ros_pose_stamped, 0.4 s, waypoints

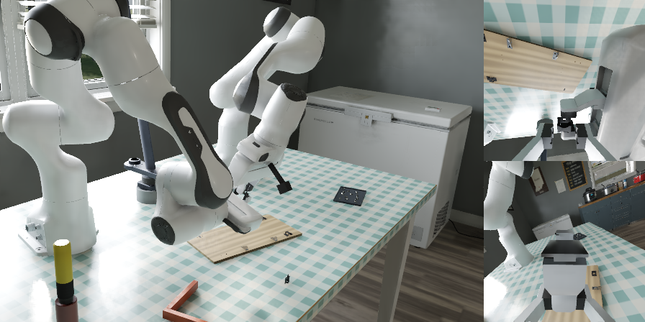R 433 -98 166, 1 100 -1, 94 -1 -35, 23. L 440 -88 186, -36 -11 -93, 3 -99 10, 25. Camera 1085 -1031 635, -55 78 -31, 81 59 5
right_pose: {position: {x: 0.4330, y: -0.0978, z: 0.1661}, orientation: {x: -0.583, y: -0.403, z: -0.405, w: 0.577}}
right_gripper: {position: 0.0226}
left_pose: {position: {x: 0.4405, y: -0.0881, z: 0.1865}, orientation: {x: 0.982, y: 0.005, z: -0.181, w: 0.053}}
left_gripper: {position: 0.0249}

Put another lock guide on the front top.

right_pose: {position: {x: 0.4330, y: -0.0978, z: 0.1662}, orientation: {x: -0.584, y: -0.404, z: -0.404, w: 0.577}}
right_gripper: {position: 0.0177}
left_pose: {position: {x: 0.4405, y: -0.0881, z: 0.1866}, orientation: {x: 0.982, y: 0.005, z: -0.181, w: 0.053}}
left_gripper: {position: 0.0149}
